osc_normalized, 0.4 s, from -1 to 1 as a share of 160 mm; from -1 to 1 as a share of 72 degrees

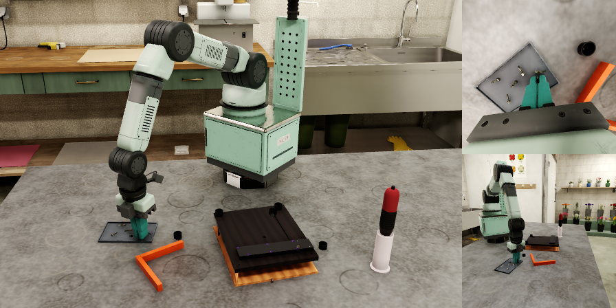R 492 -6 18, -9 -1 -100, -21 98 1, 5. Camera 1141 840 712, -71 -58 -40, -63 78 0

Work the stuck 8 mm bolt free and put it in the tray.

[0.000, 0.000, -0.004, 0.000, 0.002, 0.000, 0.57]
